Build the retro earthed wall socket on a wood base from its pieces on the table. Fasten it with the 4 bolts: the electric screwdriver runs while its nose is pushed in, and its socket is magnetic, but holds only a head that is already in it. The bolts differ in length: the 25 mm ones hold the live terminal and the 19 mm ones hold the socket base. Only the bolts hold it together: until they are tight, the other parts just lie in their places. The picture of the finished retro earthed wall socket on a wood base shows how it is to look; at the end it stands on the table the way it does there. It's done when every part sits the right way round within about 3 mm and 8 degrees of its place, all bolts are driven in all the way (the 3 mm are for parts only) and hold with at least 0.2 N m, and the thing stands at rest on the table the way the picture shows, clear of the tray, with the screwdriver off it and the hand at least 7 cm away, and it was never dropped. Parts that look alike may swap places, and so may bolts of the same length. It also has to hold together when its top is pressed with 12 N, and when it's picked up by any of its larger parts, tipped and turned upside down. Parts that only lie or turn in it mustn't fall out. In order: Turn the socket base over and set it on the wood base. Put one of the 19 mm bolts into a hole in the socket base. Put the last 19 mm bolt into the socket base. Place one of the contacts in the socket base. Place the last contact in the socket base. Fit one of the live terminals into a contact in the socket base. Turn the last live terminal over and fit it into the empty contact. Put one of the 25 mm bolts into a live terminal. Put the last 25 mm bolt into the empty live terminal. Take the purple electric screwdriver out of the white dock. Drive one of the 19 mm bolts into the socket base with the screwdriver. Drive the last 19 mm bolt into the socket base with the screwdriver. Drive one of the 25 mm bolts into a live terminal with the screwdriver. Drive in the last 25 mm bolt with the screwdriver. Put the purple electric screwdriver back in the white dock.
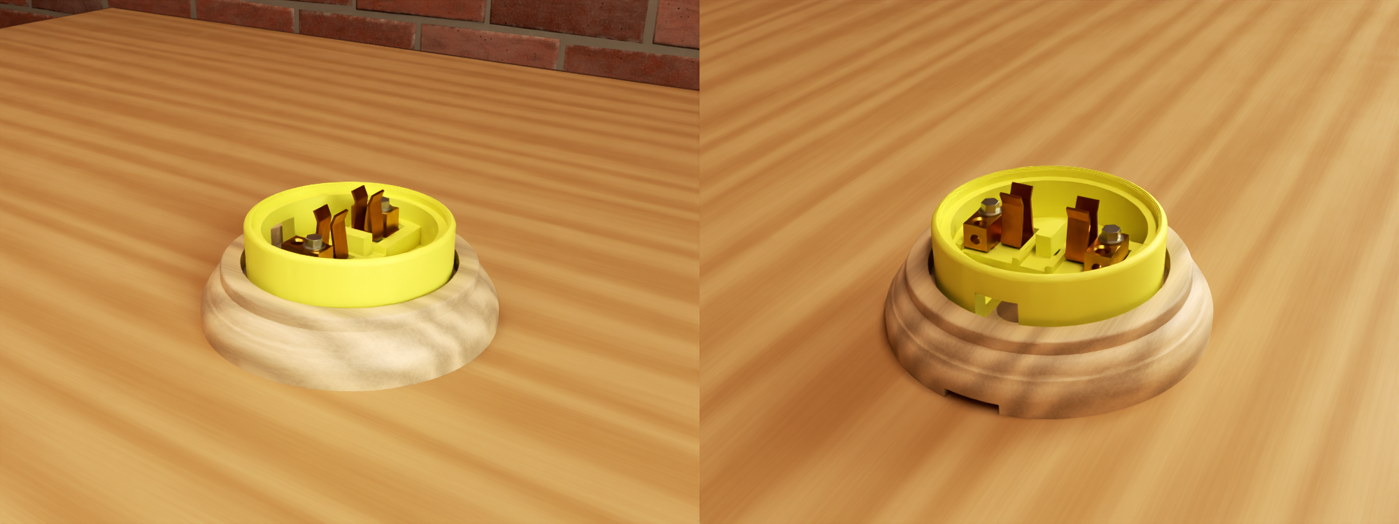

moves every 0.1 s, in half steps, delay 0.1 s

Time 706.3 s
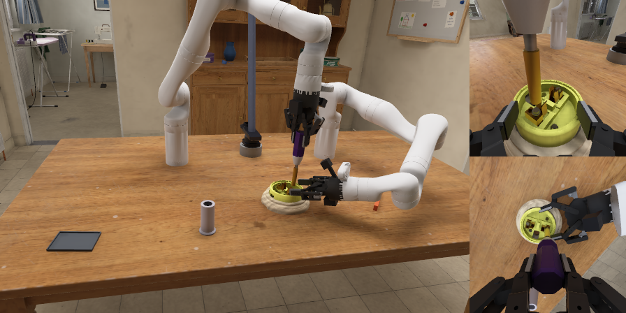C523 R550587490499600500565500424032e487486528 L552627494415524547548500588076e665583516

R500510500
R500506500
R500502500
R500500500
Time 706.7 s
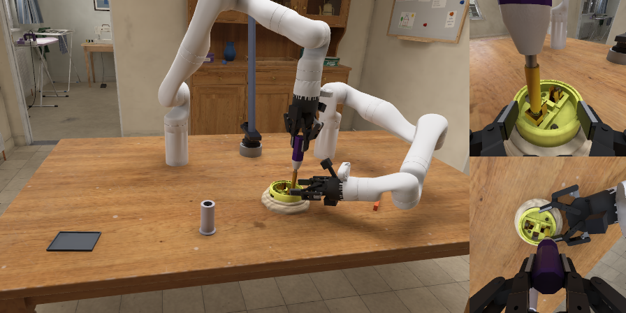C523 R550589490499600500565500424032e487486528 L552627494415524547548500588076e665583516

R500500500
R500500500
hold
R500502500
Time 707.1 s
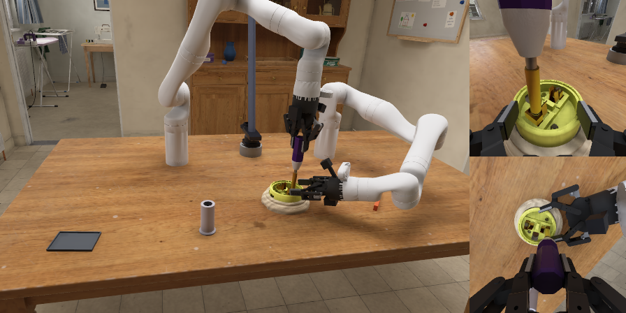C523 R550590490499600500565500424032e487486528 L552627494415524547548500588076e665583516

R502504500
R502506500
R500506500
R500506502
